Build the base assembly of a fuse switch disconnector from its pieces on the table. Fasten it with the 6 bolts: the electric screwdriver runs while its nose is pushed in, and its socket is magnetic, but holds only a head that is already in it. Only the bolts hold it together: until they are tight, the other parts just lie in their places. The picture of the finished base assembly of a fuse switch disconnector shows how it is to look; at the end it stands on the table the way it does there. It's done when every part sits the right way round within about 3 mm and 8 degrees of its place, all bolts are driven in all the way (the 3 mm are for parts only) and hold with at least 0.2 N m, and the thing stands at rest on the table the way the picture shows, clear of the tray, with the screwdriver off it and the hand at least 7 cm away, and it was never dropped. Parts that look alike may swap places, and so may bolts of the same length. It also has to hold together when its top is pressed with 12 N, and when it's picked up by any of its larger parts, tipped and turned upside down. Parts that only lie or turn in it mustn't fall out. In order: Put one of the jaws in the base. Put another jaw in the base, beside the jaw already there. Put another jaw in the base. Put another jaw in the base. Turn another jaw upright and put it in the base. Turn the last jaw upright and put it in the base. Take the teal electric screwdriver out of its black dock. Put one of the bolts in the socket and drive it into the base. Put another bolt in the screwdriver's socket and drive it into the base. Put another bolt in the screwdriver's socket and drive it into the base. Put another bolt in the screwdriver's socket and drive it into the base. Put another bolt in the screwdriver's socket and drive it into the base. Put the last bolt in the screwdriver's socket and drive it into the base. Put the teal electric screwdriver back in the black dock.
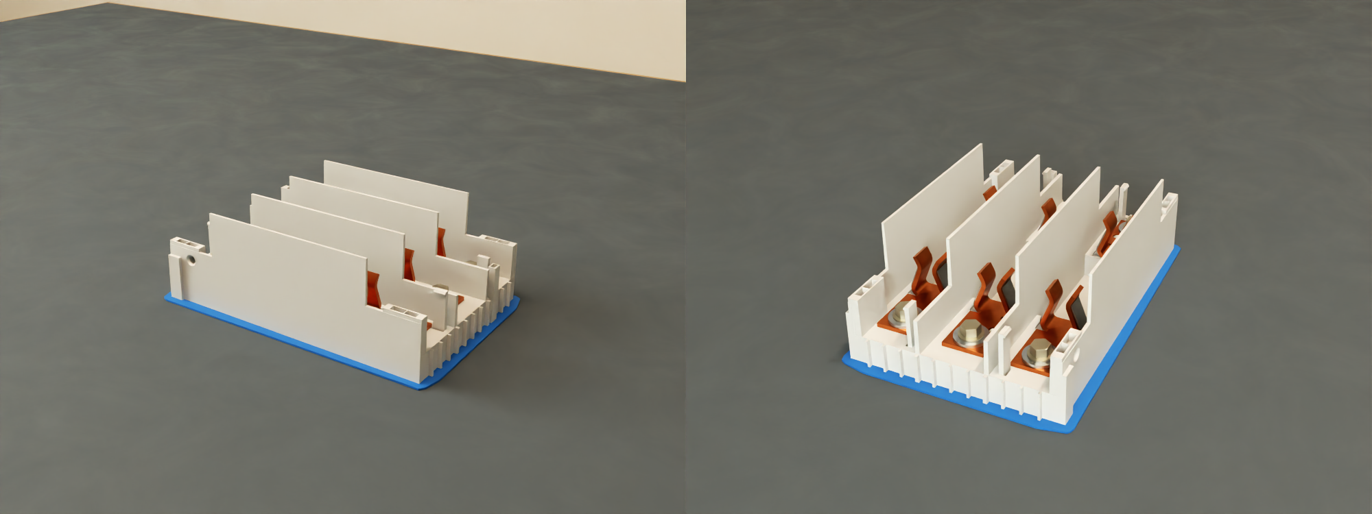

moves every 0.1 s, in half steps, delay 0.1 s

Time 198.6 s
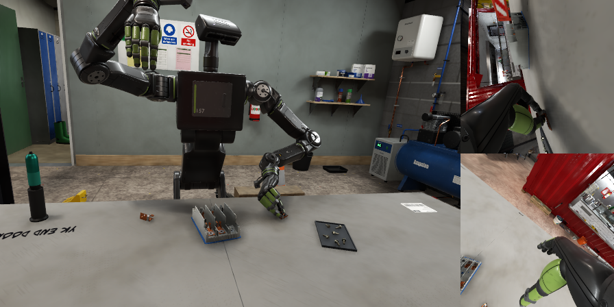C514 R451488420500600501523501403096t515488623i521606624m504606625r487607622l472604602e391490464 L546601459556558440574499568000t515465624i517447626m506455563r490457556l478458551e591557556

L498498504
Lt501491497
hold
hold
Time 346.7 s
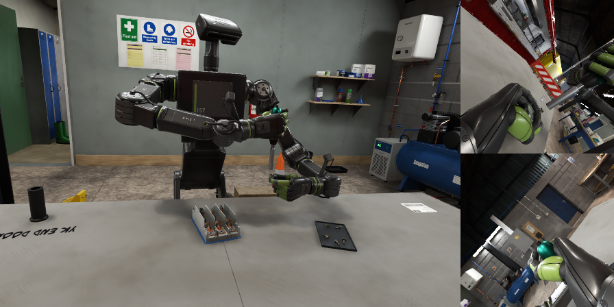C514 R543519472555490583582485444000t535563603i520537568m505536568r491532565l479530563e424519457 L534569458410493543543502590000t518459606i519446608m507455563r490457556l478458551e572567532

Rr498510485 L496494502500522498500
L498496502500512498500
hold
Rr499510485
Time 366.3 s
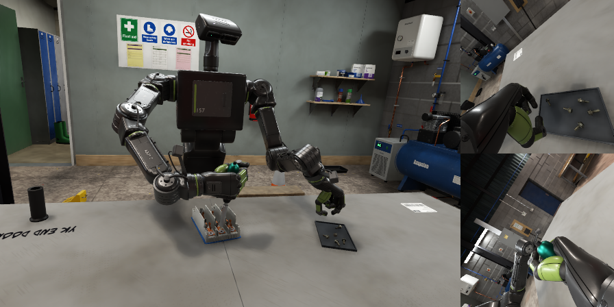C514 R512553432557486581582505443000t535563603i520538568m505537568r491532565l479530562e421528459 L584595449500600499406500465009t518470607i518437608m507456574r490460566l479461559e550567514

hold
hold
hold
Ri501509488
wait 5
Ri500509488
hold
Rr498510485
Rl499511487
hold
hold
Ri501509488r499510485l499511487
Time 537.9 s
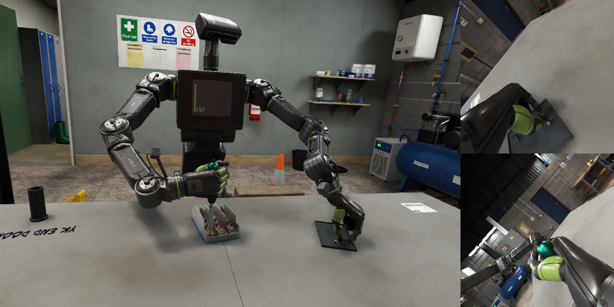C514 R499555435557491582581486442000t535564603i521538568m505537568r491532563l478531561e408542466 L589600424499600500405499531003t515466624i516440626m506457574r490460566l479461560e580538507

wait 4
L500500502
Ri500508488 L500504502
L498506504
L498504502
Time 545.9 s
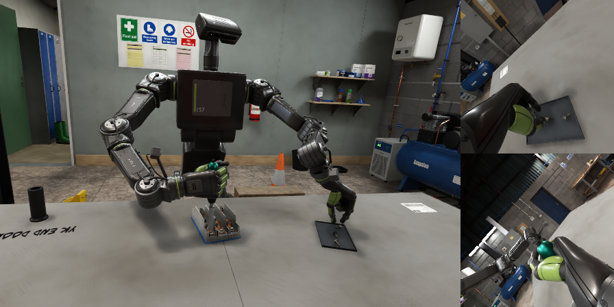C514 R499555435557491582581486442000t535564603i520538568m506537568r491532563l478531561e408542466 L586590434500600499401500488004t515467624i516439626m507456575r490460566l479461560e578538506

hold
Rm501508487
hold
hold
hold
hold
Rl499510487
hold
Rm500508487
hold
hold
Ri501509488
hold
hold
Rm499508487l500510487
hold
hold
hold
hold
hold
Rm500508487
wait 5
Ri501509489m501508487
hold
hold
hold
hold
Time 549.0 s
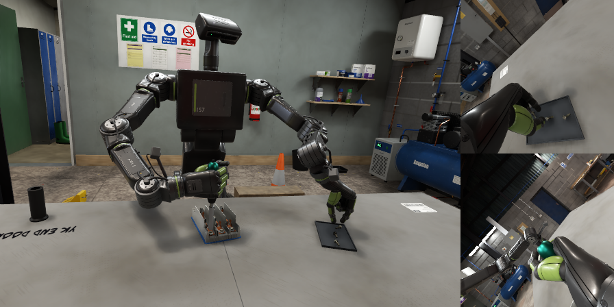C514 R499555435557491582581486442000t535564603i520538568m506537568r491532563l478531561e408542466 L586590434500600499401500488004t515467624i516439626m507456575r490460566l479461560e578538506

hold
Ri501508488
Rm500508488
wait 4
Rm499508487
Li500499500
Lt500506501i499492501
Lt500520503i499477503
Lt500535501i499464500
Lt500537497i500465496
Ri501508487 Lt500527496i501478495
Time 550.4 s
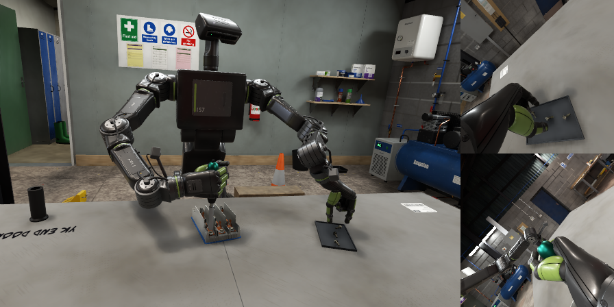C514 R499555435557491582581486442000t535564603i520538568m505537568r491532563l478531561e408542466 L586590434500600499401500488034t515486627i514417629m507456575r490460566l479461560e578538506

hold
Rm500508488
hold
hold
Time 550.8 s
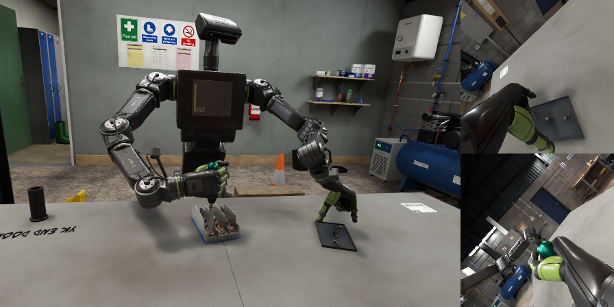C514 R499555435557491582581486442000t535564603i520538568m505537568r491532563l478531561e408542466 L586590434500600499401500488070t515512623i515399625m507456575r490460566l479461560e578538506

hold
Rr499511490 L500498502500502500500t501489501i500505500
Rm501508487 L500498502500508500500t501483500i500511500
L498498502500516500500t500485498e511494507
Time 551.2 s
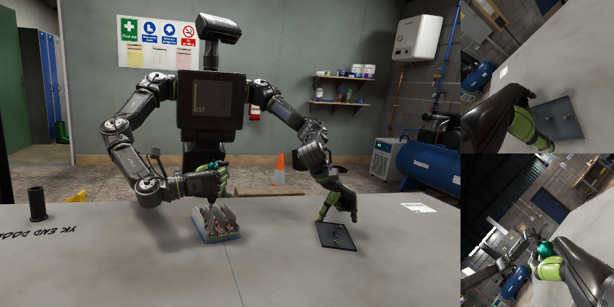C514 R499555435557491582581486442000t535564603i520537568m505537568r491532563l478531561e408542466 L586590434500600499400500491057t516503624i515405627m507456575r490460566l479461560e579538507

L500500502500528500500t500488493i500505498
L500500502500540500500t500488485i500508488
Ri500509488 L500500502500550500500t501490485i501512482
Rm500508487 L498502502500558500500t501489489i501510484
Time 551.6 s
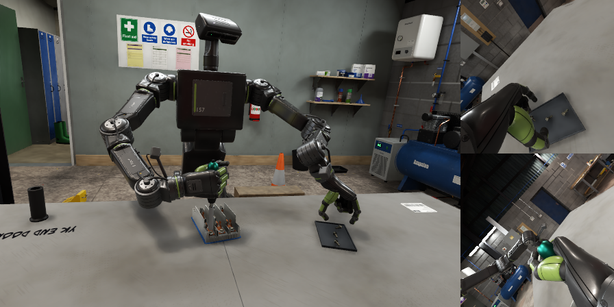C514 R499555435557491582581486442000t535564603i520537568m506537568r491532563l478531561e408542466 L586590434500600499401500514036t516487613i515416620m507456575r490460566l479461560e583537510

L498502502500560502500t501489496i501509492
Ri501509489 L500500502500558502500t500493499i501510499e537486539
L500500502500558500500i500505500
L498500500498560500500i501505500
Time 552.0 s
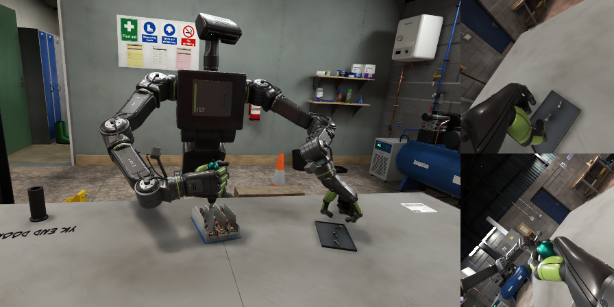C514 R499555435557491582581486442000t535564603i520538568m506537568r491532563l478531561e408542466 L586591434499600500416499555019t517477606i517429608m507456575r490460566l479461560e591535519

L498502500498560502500i500503500
L500502502500558500500
L500500502500558500500t501497500
L500500502500558500500t500498499i500503499m500500499r500500499
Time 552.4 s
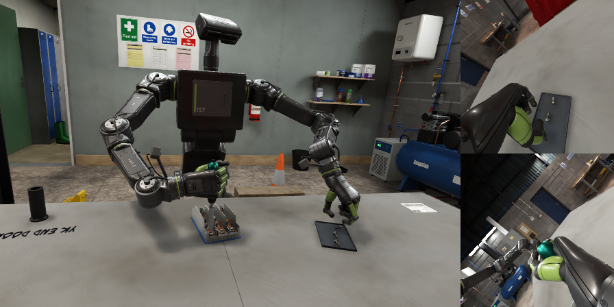C514 R499555435557491582581486442000t535564603i520538568m506537568r491532563l478531561e408542466 L586592433499600500449499586017t517476606i517433608m507456575r490460566l479461560e597533527

L502502502500558502500t500493498i501508497m500500497r500500497l500500498e514480517
L500500500498560502500t501489496i502512495l500500497
Rm499508487 L500500500498560500500t501500501i500498501m500500501r500500501l500500501
L500502502500558500500t500503502l500500502
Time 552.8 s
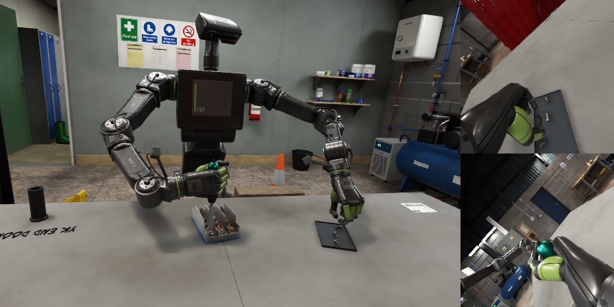C514 R499555435557491582581486442000t535564603i520538568m506537568r491532563l478531561e408541466 L586593433498600500491500600003t517467604i519442605m507456572r491460564l479461557e600529531

L502500500500558500500l500500502
L500500500500560500500
Ri501508488 L498500500498562500500t500501500
Rm500508487 L496502502498560500500
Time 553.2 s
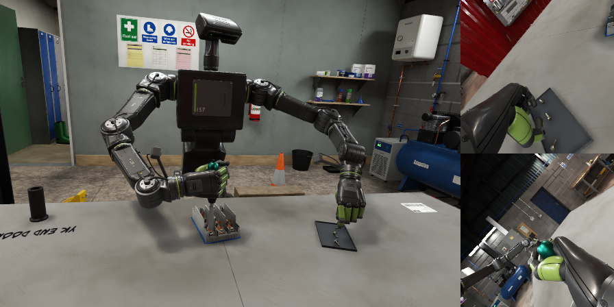C514 R499555435557491582581486442000t535564603i520538568m505537568r491532563l478531561e409542466 L586594433499600501539500592012t517472606i518434608m507456574r491460566l479461560e599529528

L498502502500560500500
L498500502500560500500
L498498500500556500500
L498500502500548500500
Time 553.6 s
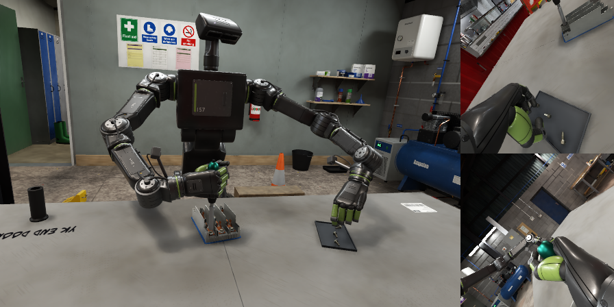C514 R499555435557491582581486442000t535564603i520538568m505537568r491532563l478531561e408542466 L586595433499600501571500570013t517473606i518434608m507456574r491460566l479461560e594532522

L498498502500534498500
L498498502500522498500
L498496502
L498496502500504500500
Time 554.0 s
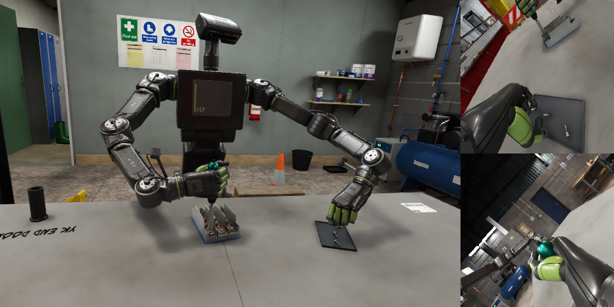C514 R499555435557491582581486442000t535564603i520538568m505537568r491532563l478531561e408542467 L586595432499600501585500552013t517473606i518434608m507456574r490460566l479461560e588532513

Rm501508487
hold
hold
hold
hold
Rm500508487
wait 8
Rm499508487
Ri501508487
hold
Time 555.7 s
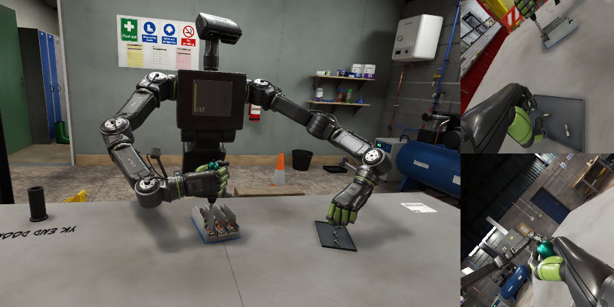C514 R499555435557491582581486442000t535564603i520538568m505537568r491532563l478531561e408542467 L586595433499600501586500552013t517473606i518434608m507456574r491460566l479461560e588532512

hold
hold
Rm500508487
Ri501509488r498511491
hold
hold
hold
Rr499511490
Ri501509489
hold
Rm501508487
hold
hold
hold
hold
hold
Rm500508487
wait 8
Rr499511489
hold
Rm499508487
hold
hold
Ri501509490
hold
Rm500508487r499511490
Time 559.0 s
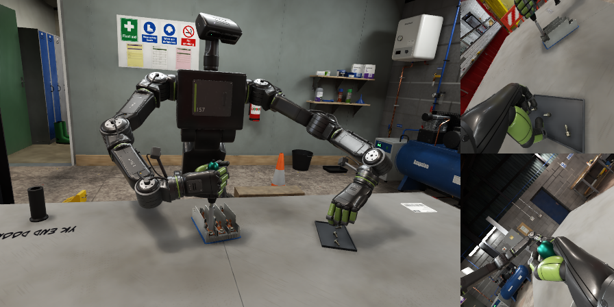C514 R499555435557491582581486442000t535564603i520537568m505537568r491532563l478531561e408542467 L586595433499600501586500552013t517473606i518434608m507456574r491460566l479461560e588532512

hold
hold
hold
hold
Ri501509488
hold
hold
Rm501508487
Ri501508488
hold
hold
hold
Rm500508487
Rr498511490
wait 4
L496500502
L496508502500502500500
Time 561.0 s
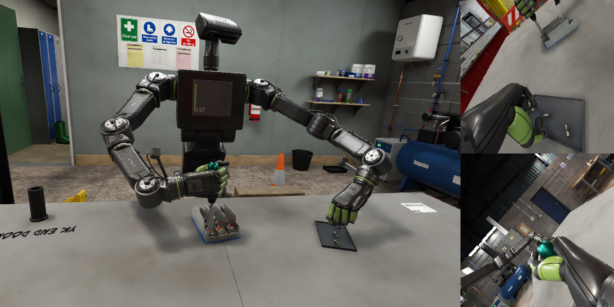C514 R499555435557491582581486442000t535564603i520538568m506537568r490532563l478531561e408542467 L586595433499600501586500552013t517473606i518434608m507456574r491460566l479461560e588532512

L496518502498504498500
Rm499508487 L494528501498508498500
L494532501500508498500
L494526501
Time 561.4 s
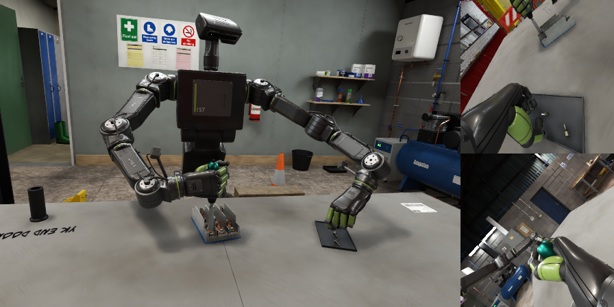C514 R499555435557491582581486442000t535564603i520538568m505537568r490532563l478531561e408542467 L586599432500600501587500549013t517473606i518434608m507456574r491460566l479461560e585533510

Rr499511491 L496518502500502500500
L498512504
Rm500508487 L498504502
L500500504
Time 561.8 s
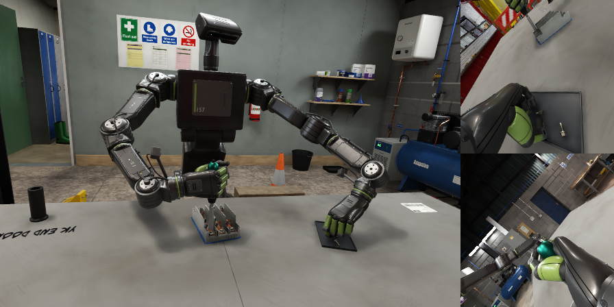C514 R499555435557491582581486442000t535564603i520538568m505537568r491533564l478531561e408542467 L585605432500600501588500547013t517473606i518434608m507456574r491460566l479461560e580535506

Ri501508488r499511490
hold
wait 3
Rm501508487 L496498504
hold
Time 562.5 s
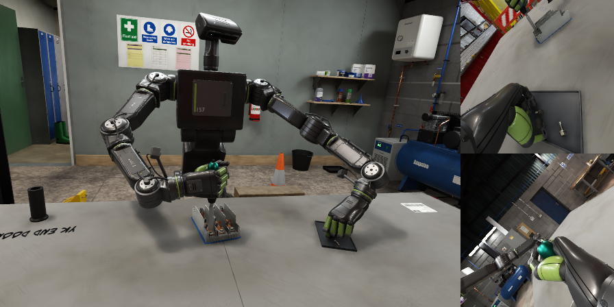C514 R499555435557491582581486442000t535564603i520537568m505537568r491533564l478531561e408542467 L585605432500600501588500547013t517473606i518434608m507456574r491460566l479461560e580535506

L498500504
Ri500509488
hold
hold
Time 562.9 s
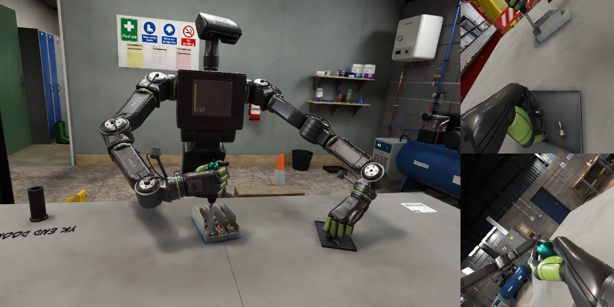C514 R499555435557491582581486442000t535564603i520537568m506537568r491533564l478531561e408542467 L585606432500600501588500547012t517473606i518434608m507456574r491460566l479461560e579535505

Rl500510488 Li499499500
Rm500508487
hold
hold
L496498504
Ri501509489
L498500504
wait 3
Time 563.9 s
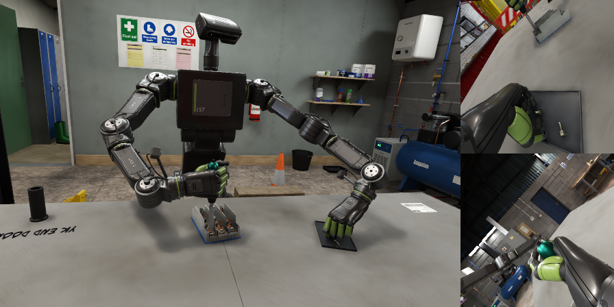C514 R499555435557491582581486442000t535564603i520538568m506537568r491533564l478531561e408542466 L585606432500600501588500547013t517473606i517434607m507456574r491460566l479461560e579535505

Rl499510487 Li499499501
Rm499508487
Lt500497500i500502501
Lt500495500i500504501
L498500504
Rr499511489 L500502504i500505500
Li500505500
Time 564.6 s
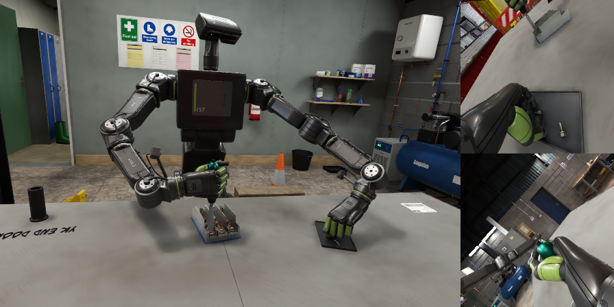C514 R499555435557491582581486442000t535564603i520537568m505537568r491533564l478531561e408542466 L585606432500600501588500547007t517468606i518437607m507456574r490460566l479461560e578535504

Rm500508487l500510487 Lt500499500
Lt500502500i500500501
Lt500499499i500502499m500500499r500500499l500500499
Lt501496498i501504498m500500497r500500497l501500497
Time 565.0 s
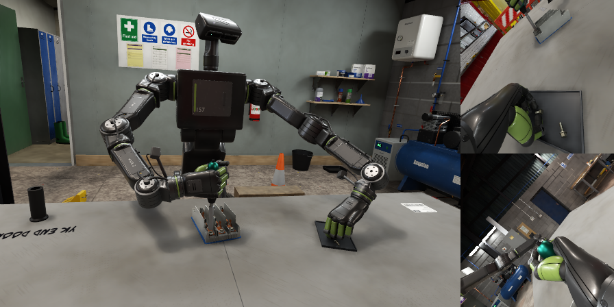C514 R499555435557491582581486442000t535564603i520537568m505537568r491532563l478531561e408542466 L585606432500600501588500547004t517467606i518441607m507456574r490460566l479461560e578535504

Rm501508487 Lt501494498i501505498
Li501504499m500500497r500500497
Lt500497499i500503500m500500497r499500497l501500497
Lm500500497
